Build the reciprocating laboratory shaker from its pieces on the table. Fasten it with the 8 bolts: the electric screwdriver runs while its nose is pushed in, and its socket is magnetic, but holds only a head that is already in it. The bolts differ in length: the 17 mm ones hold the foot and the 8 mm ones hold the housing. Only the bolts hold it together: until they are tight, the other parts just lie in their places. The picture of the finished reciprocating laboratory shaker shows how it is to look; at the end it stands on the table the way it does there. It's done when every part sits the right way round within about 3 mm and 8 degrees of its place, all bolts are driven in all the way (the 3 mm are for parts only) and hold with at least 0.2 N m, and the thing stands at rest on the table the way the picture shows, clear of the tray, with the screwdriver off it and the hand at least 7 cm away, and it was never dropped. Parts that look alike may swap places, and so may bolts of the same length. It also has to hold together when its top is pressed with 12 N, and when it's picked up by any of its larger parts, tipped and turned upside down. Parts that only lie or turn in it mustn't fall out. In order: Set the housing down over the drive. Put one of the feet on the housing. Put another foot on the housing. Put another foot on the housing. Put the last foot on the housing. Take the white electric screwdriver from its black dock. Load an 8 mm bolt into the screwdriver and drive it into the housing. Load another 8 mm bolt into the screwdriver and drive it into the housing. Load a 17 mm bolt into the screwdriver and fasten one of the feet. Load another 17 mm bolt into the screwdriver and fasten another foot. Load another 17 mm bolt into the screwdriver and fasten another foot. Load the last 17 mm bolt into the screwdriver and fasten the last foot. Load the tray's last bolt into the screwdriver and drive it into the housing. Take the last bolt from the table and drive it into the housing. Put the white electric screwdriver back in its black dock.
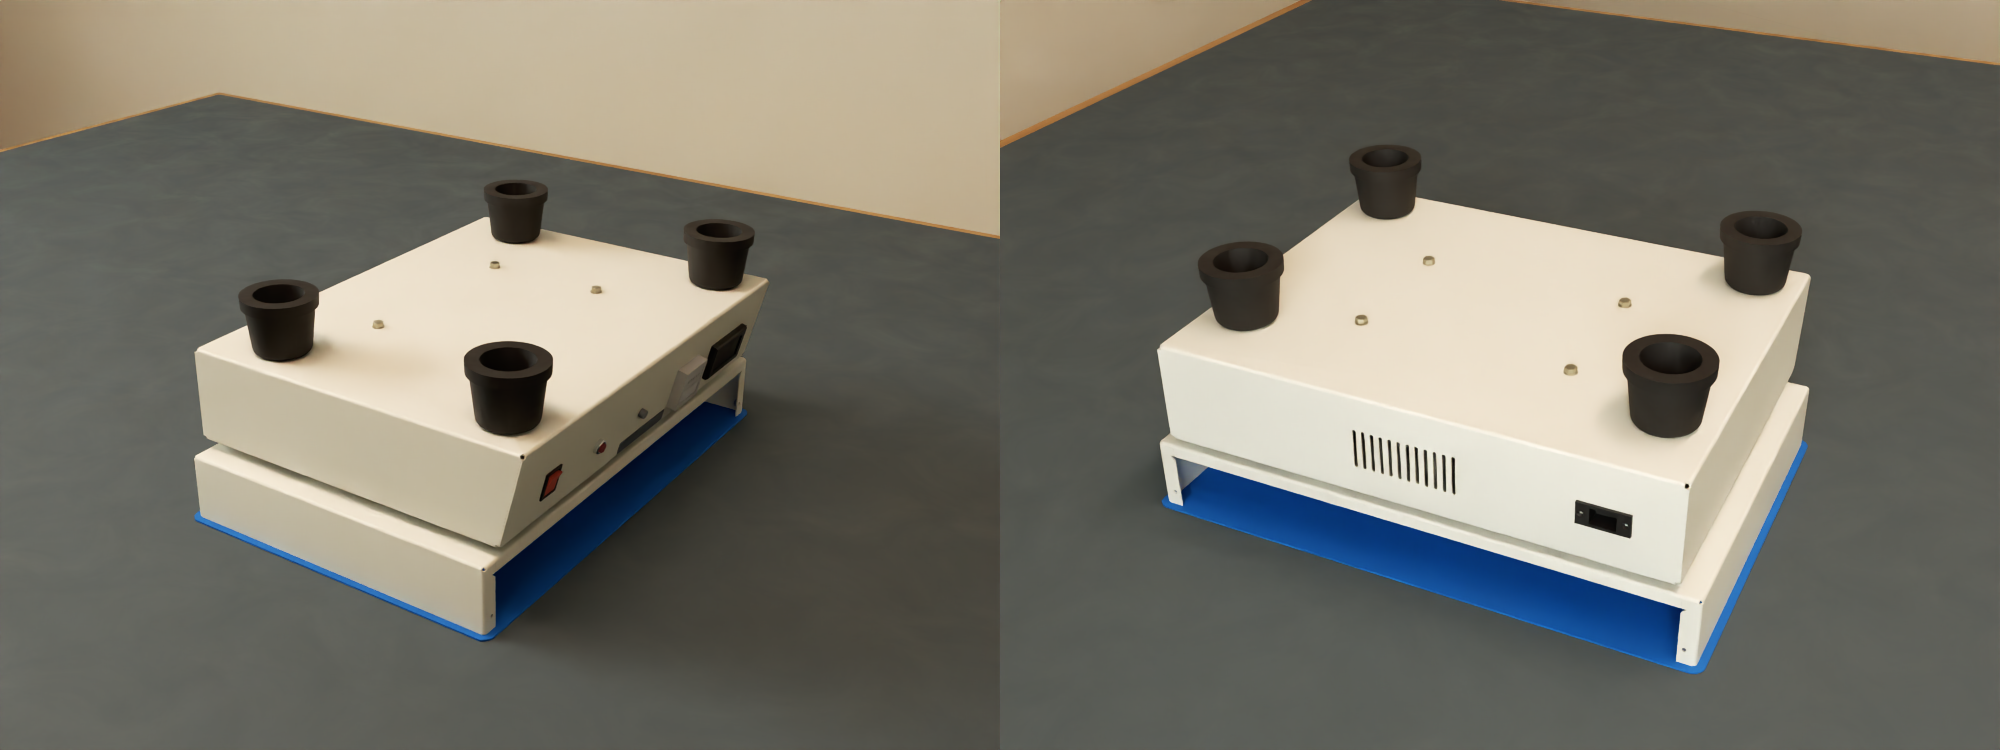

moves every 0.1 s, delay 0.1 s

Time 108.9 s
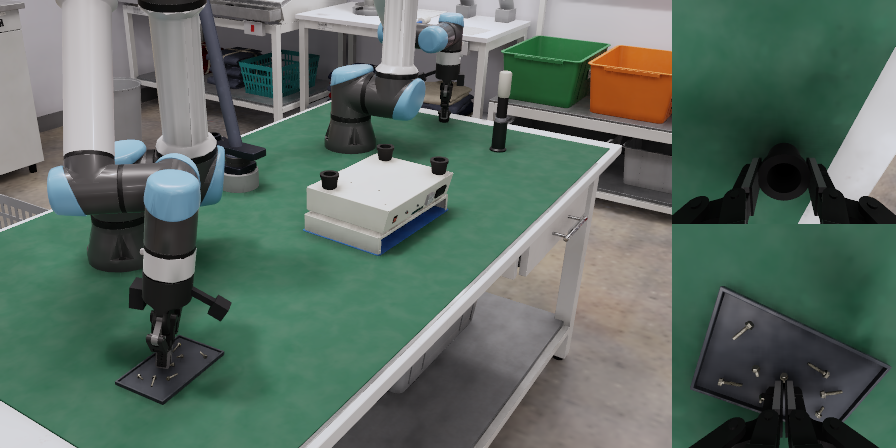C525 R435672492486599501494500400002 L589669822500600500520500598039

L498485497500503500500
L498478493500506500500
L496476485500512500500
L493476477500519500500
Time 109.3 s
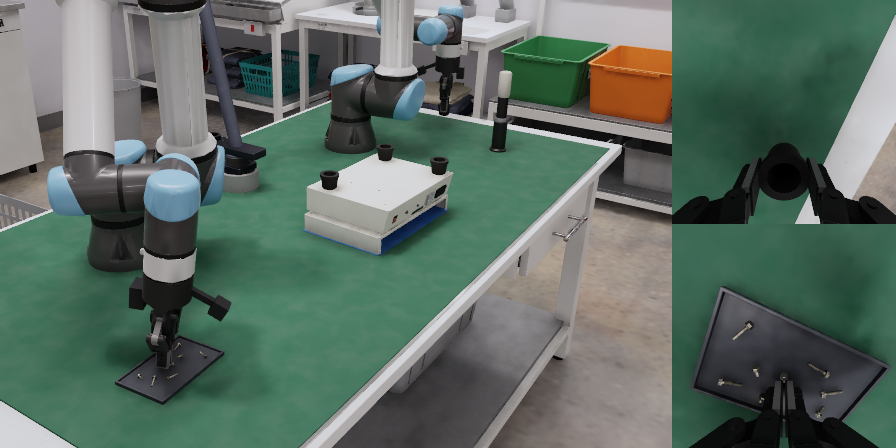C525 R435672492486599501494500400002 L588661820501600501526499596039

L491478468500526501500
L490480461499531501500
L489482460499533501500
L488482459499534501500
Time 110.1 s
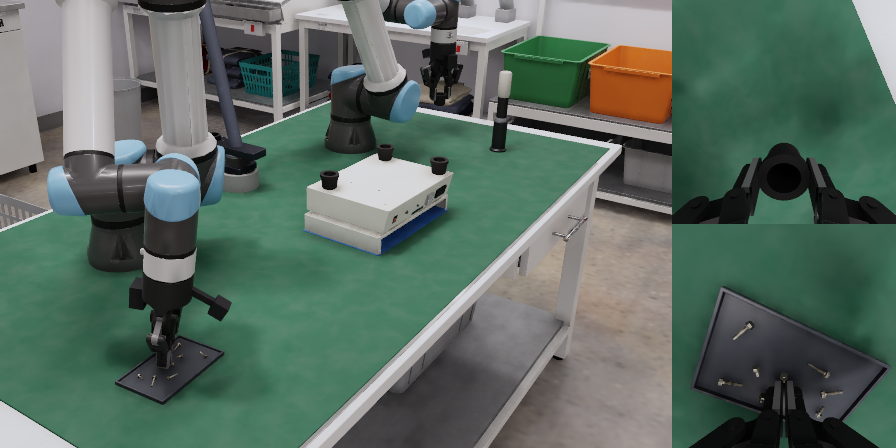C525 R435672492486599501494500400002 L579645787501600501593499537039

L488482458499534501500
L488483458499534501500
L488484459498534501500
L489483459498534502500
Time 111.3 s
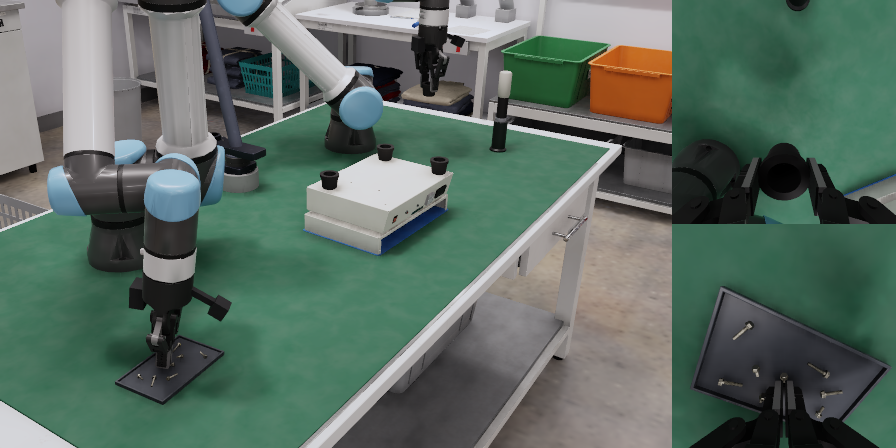C525 R435672492486599501494500400002 L563623732500600500539500408039

L488499455499534501500
L487500453499534501500
L487500453499534500500
L487500453499534500500
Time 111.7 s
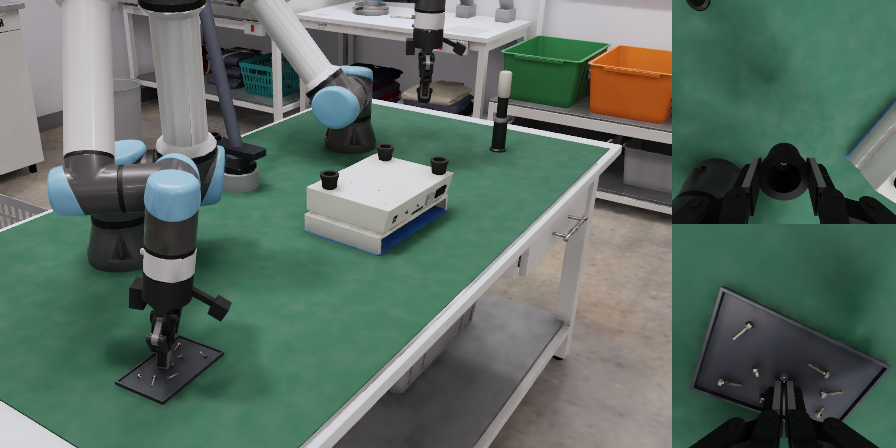C525 R435672492486599501494500400002 L558623713499600501489501401039

L487500454498534500500
L487500453498534501500
L488500454499534501500
L488501454499534500500
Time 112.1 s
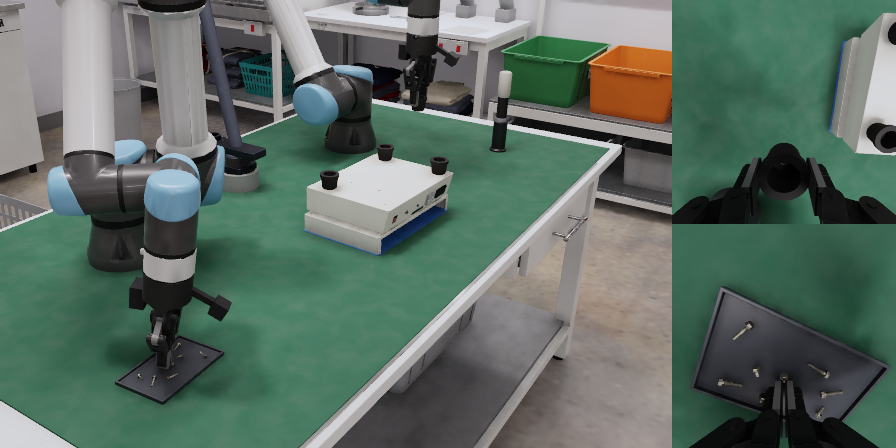C525 R435672492486599501494500400002 L552622693499600501441500419039

L487501454499534500500
L486501454499533501500
L487500453499533501500
L487499453499534500500
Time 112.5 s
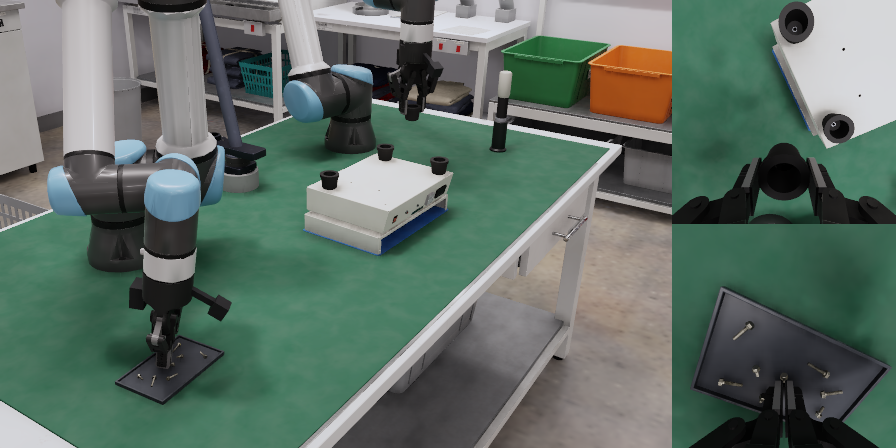C525 R435672492486599501494500400002 L547622673499600501409500458039

L487499454499534500500
L487499455499534501500
L487501454499534501500
L488502454499533501500
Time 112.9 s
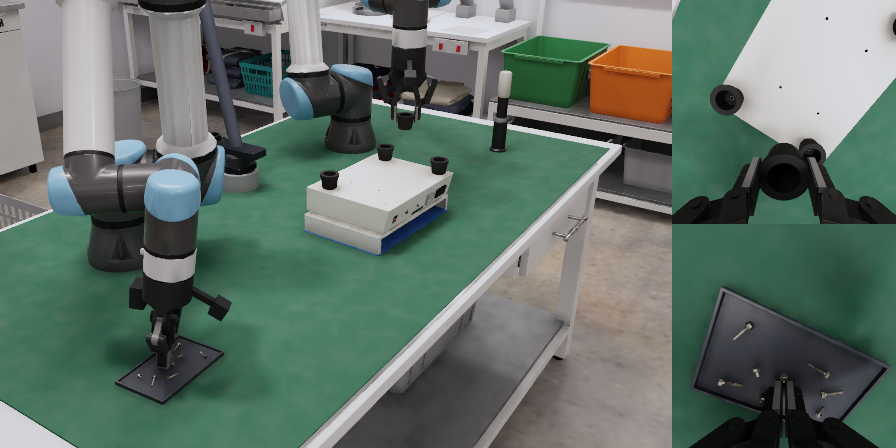C525 R435672492486599501494500400002 L541622653500600501400499510039

L488503455499533500500
L487504454499534500500
L486503455499534501500
L486502456500534501500
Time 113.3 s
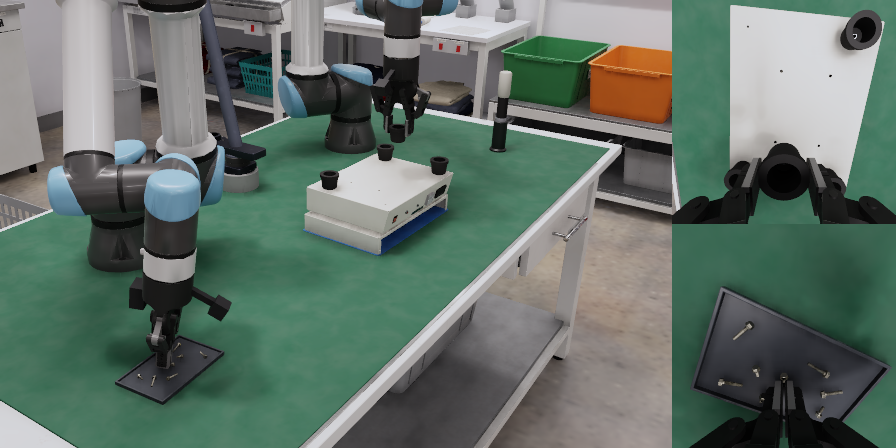C525 R435672492486599501494500400002 L536623634500600501418499557039

L486504456499534500500
L487509456499534500500
L488514458499534500500
L488519461500533501500
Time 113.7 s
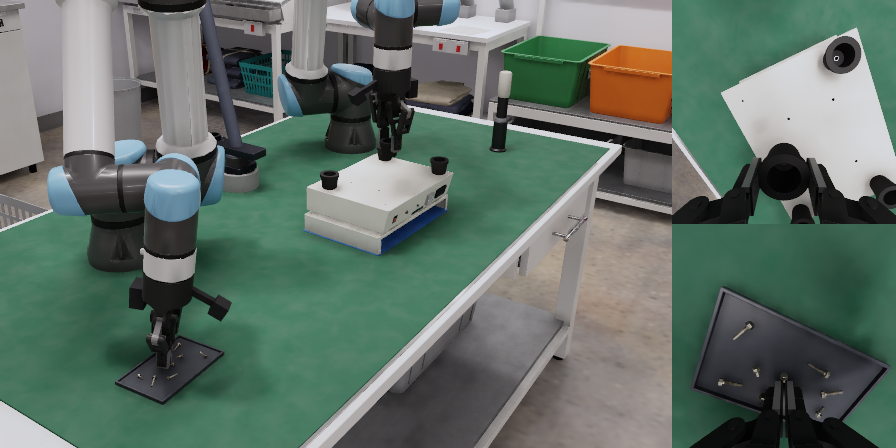C525 R435672492486599501494500400002 L530625615500600501457499590039

L491520465499530501500
L493520470499526500500
L496515478499519500500
L497510487499512500500
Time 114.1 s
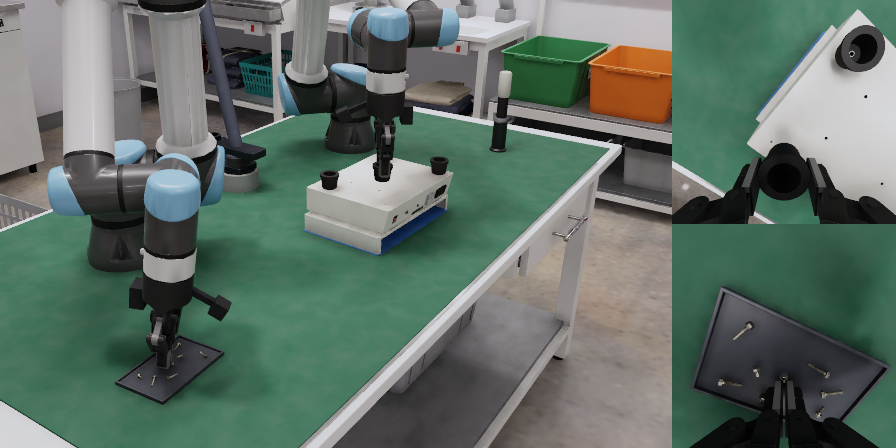C525 R435672492486599501494500400002 L526633601500600501498499600039

L498505494499506500500
hold
L500500499
hold
hold
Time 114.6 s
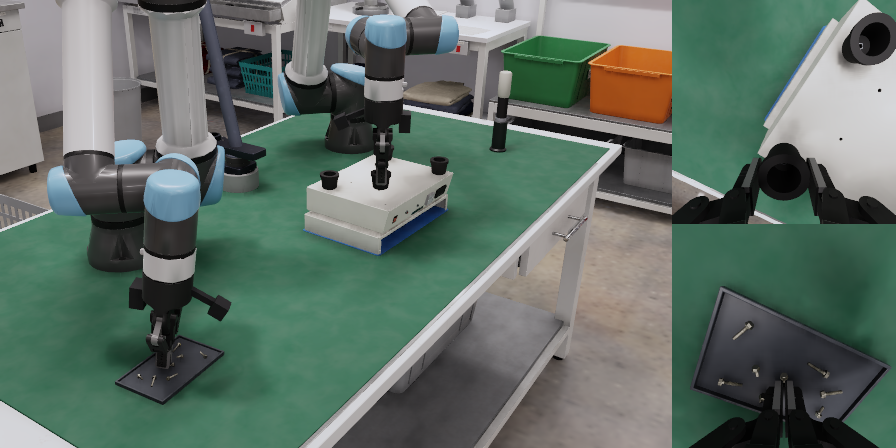C525 R435672492486599501494500400002 L525635598500600500506500600039

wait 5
L502504500
L503508500
L505513499
L506517499
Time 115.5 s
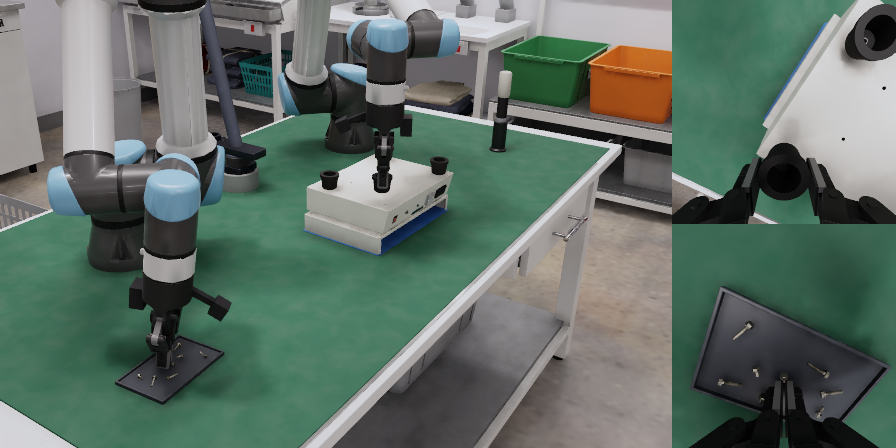C525 R435672492486599501494500400002 L526637598500600500506500600039

L505516499
L502511500
L500506500
L500504500
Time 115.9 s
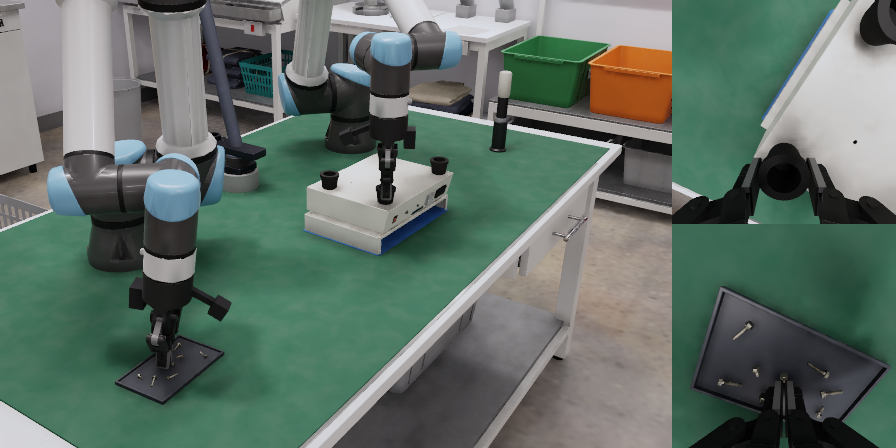C525 R435672492486599501494500400002 L528643598500600500506500600039

L500502500
hold
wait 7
L500500500500500500525
hold
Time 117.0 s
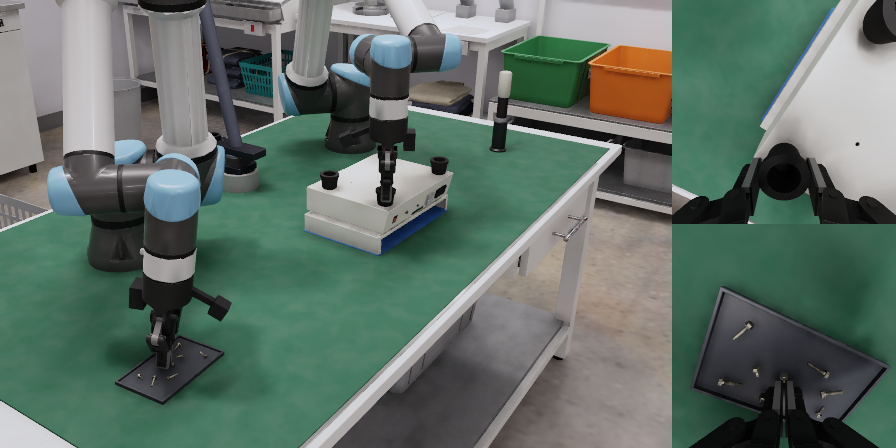C525 R435672492486599501494500400002 L528644598500600500506500600039

hold
hold
hold
hold
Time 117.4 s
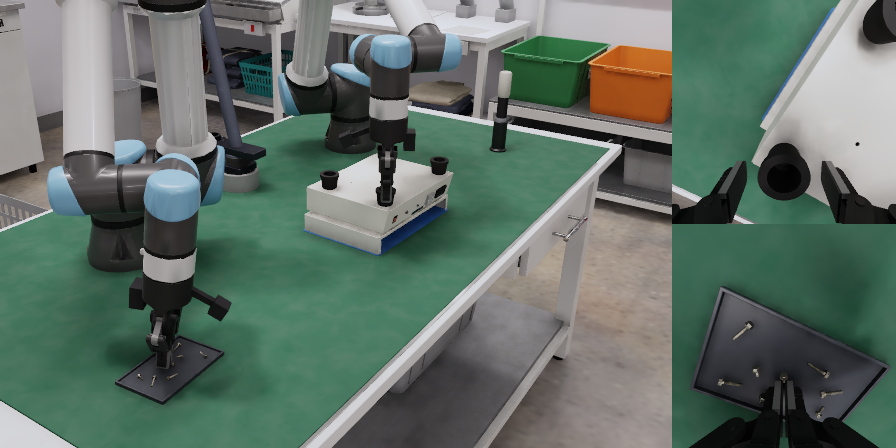C525 R435672492486599501494500400002 L528644598500600500506500600065

hold
L500499500
L500497500
L500492500
L500485501
L503480505500496500500
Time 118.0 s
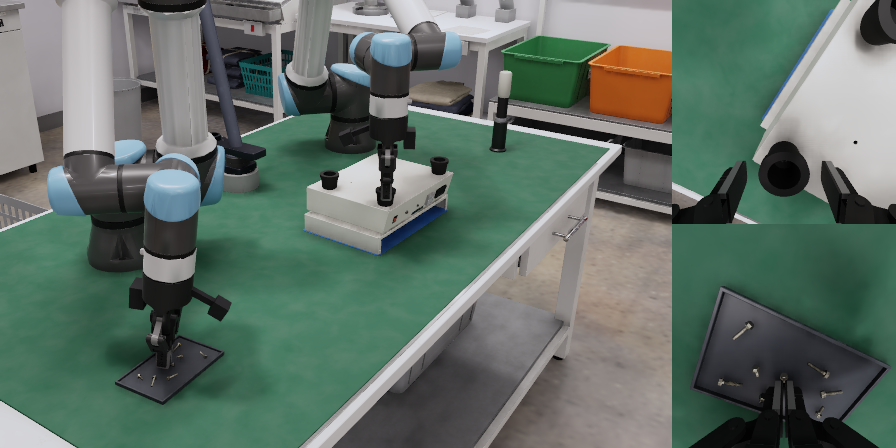C525 R435672492486599501494500400002 L528642598500600500506500600065

L507477510500491500500
L512480518500485500500
L517485527500478500500
L520490535500472501500
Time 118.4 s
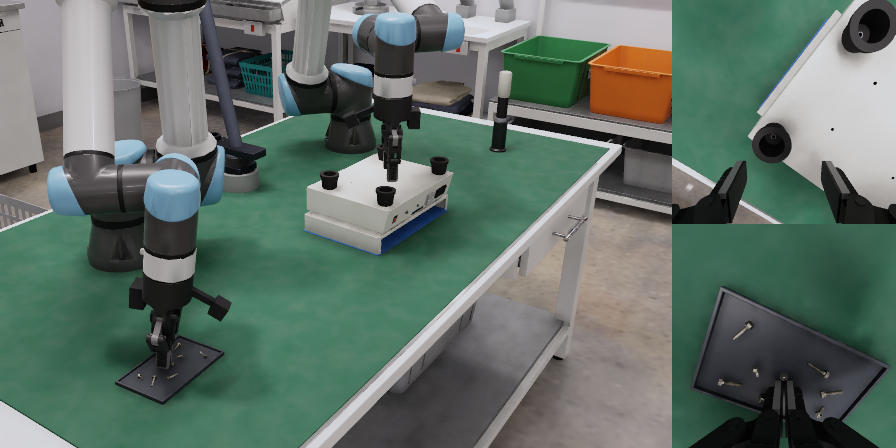C525 R435672492486599501494500400002 L531633603501600500492500600065

L522491539500469500500
L522493540501467500500
L523493540501466500500
L524493540501467500500
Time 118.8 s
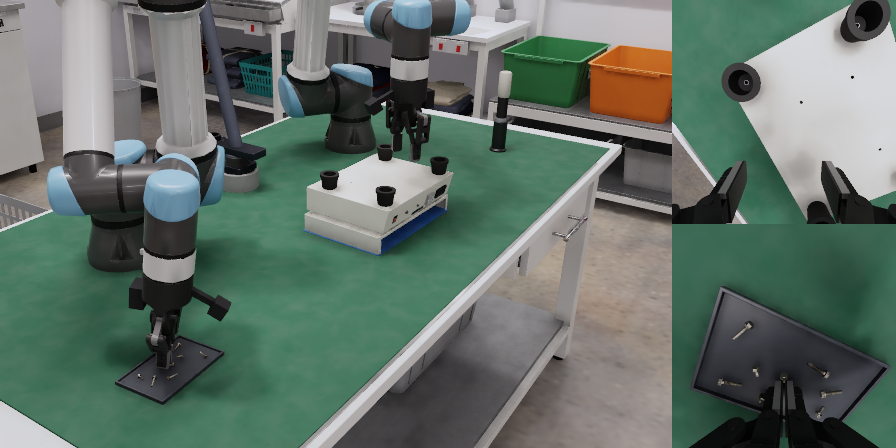C525 R435672492486599501494500400002 L540629619500600500448500586065

L524493540500467500500
L523494540500467500500
L523492540501466500500
L523491540501466500500
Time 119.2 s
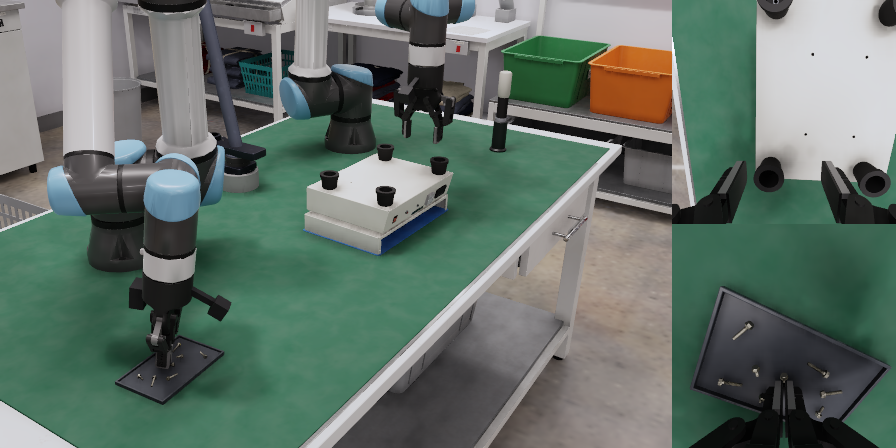C525 R435672492486599501494500400002 L550626637499600499413500550065

L523492540501467500500
L523493540501467500500
L523492541501467500500
L523493541501467500500
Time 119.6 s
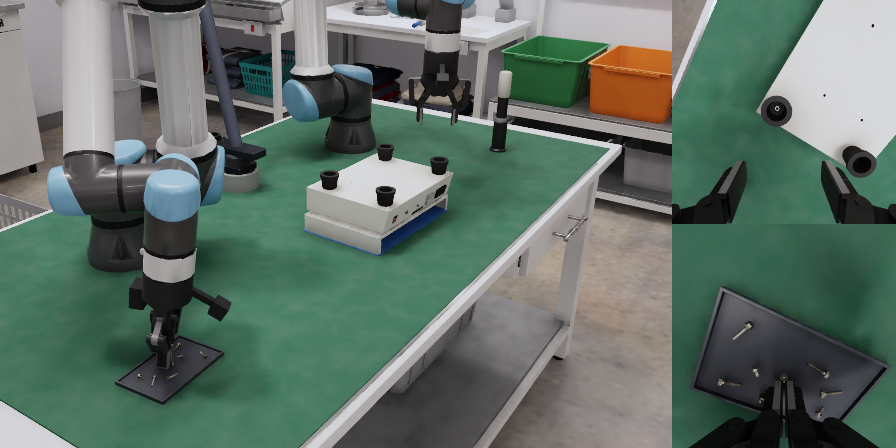C525 R435672492486599501494500400002 L560623655499600499400499500065

L524494540501466499500
L524494540501466500500
L524493541501467500500
L523493541501467500500
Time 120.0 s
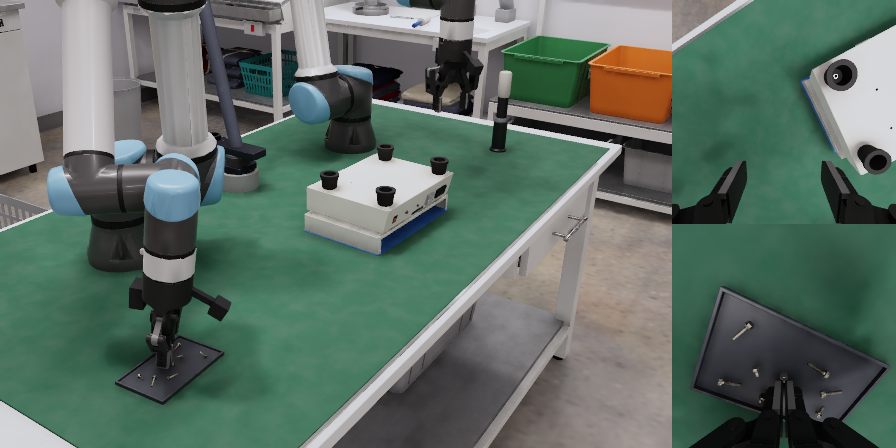C525 R435672492486599501494500400002 L570620673499600498413499450065

L523493540501467500500
L524493540501467500500
L524493539501467500500
L525493539501467500500
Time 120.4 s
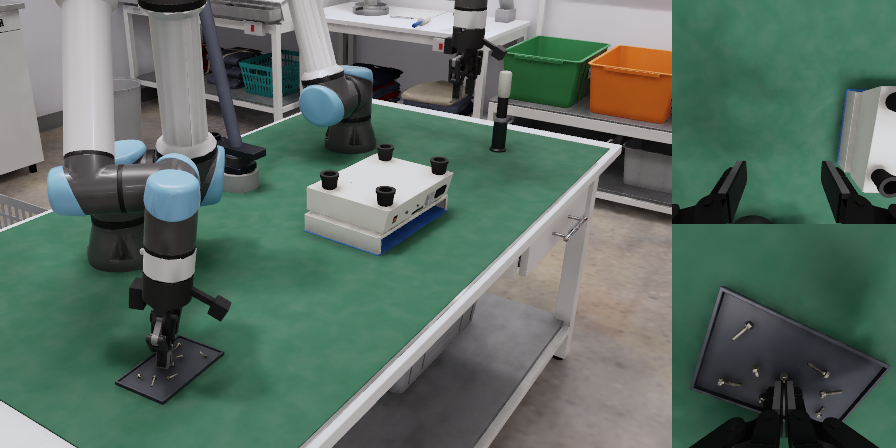C525 R435672492486599501494500400002 L580617691499600498449498414065

L525493539502467500500
L525494539502467500500
L525494541501466499500
L524493542501467499500
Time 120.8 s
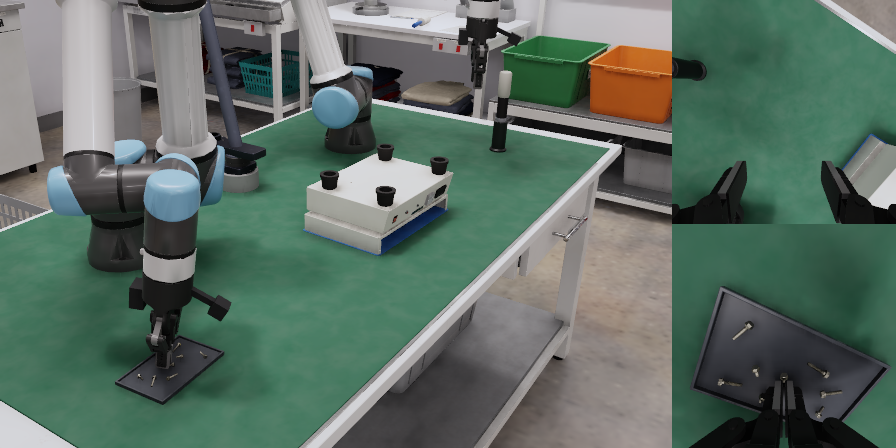C525 R435672492486599501494500400002 L591614708499600499498499400065

L523492541501467500500
L523492541501467500500
L523492542501467500500
L523493541501467500500
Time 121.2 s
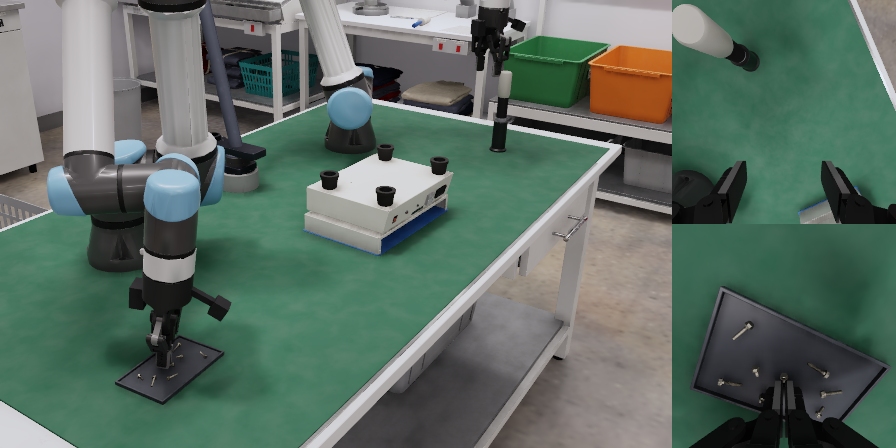C525 R435672492486599501494500400002 L601611726500600499547499412065

L524494540501467500500
L525494541501467500500
L524493541501467500500
L521493537501469499500
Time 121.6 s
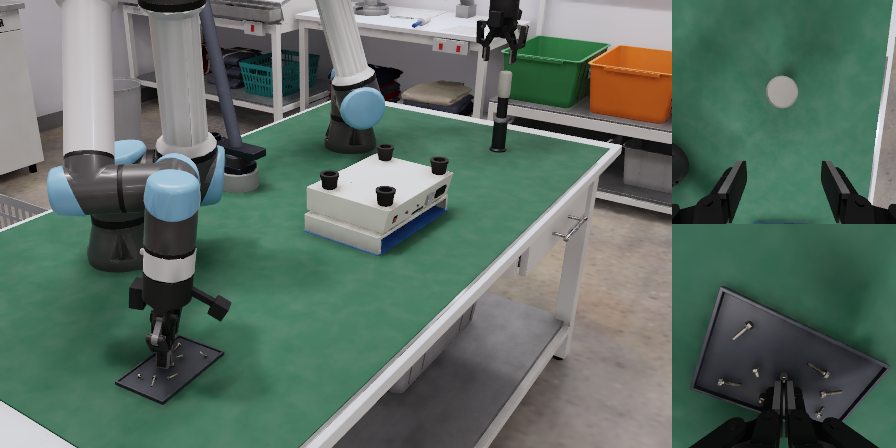C525 R435672492486599501494500400002 L611608744500600499585500447065

L518495532501473499500
L515497524500480500500
L511497516500487500500
L505498508501493500500
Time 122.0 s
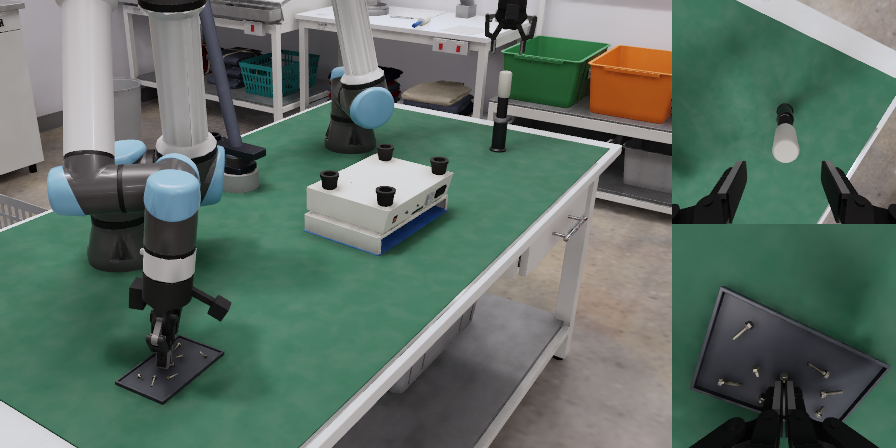C525 R435672492486599501494500400002 L619606759500600499599500485065

L502499503
hold
hold
hold
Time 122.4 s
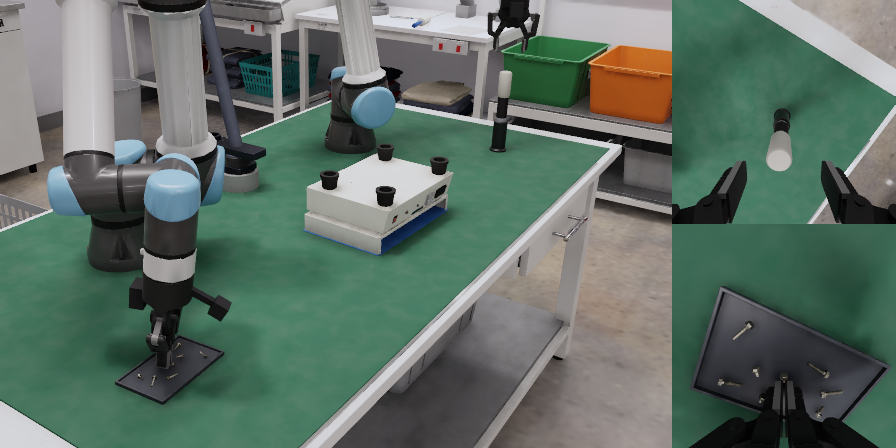C525 R435672492486599501494500400002 L621605761500600500600500491065

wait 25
L500501500
L500504498
L499507496
L498513493
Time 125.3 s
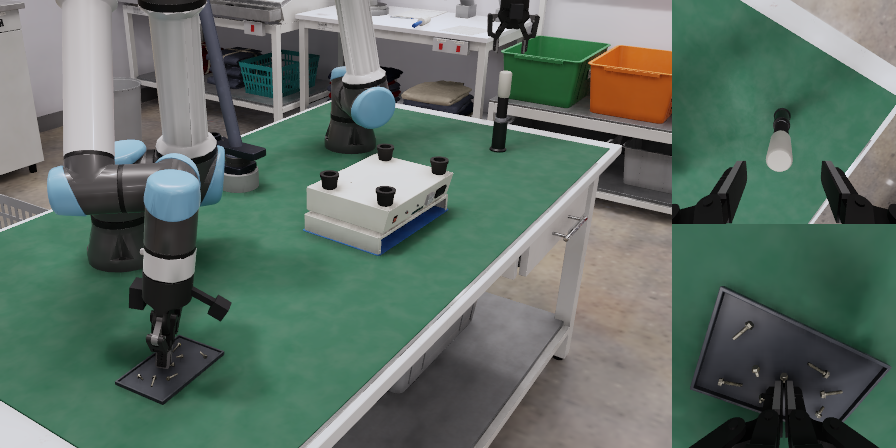C525 R435672492486599501494500400002 L621606760500600500600500491065

L497519491
L496524491
L496524492
L497525495
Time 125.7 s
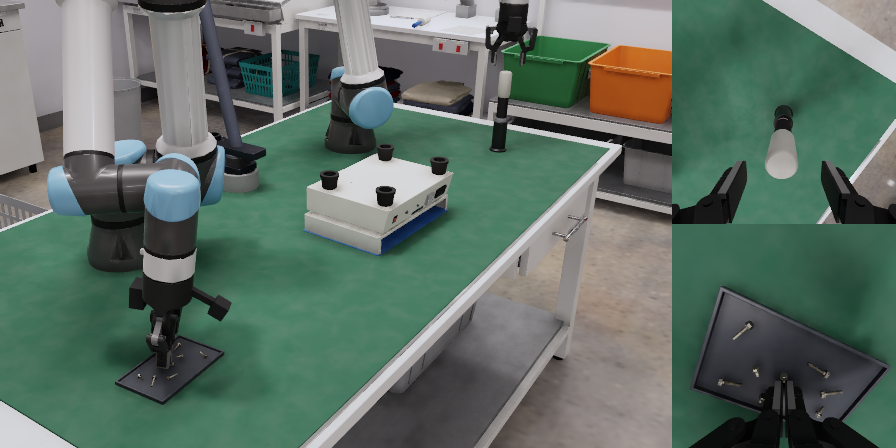C525 R435672492486599501494500400002 L619615757500600500600500491065

L499524497
L501523498
L501520499
L500514500
